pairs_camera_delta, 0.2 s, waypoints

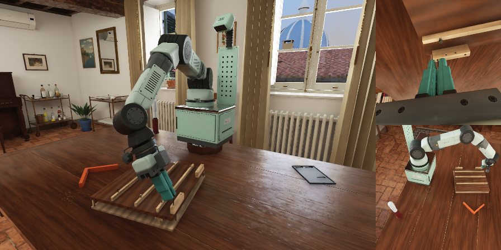R -52 186 544, 44 90 8, 35 -25 90, 7. Camera 406, -1 -97 -24

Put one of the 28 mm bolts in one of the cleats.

position x=+0 y=+3 z=+1 rotation rx=+0.0 ry=+0.1 rz=+0.0 grip=+1
